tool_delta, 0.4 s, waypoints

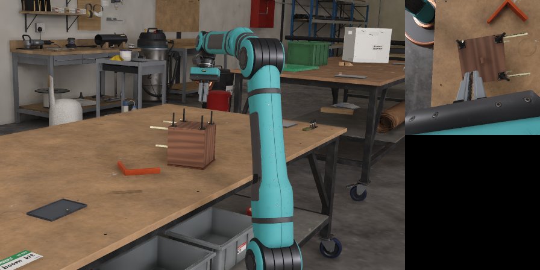R 11 301 2058, -6 95 -30, -97 1 23, 6. Base. Camera 555, 1 21 98, 100 -3 0

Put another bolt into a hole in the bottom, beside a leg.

R430478541499510498494 B500500500
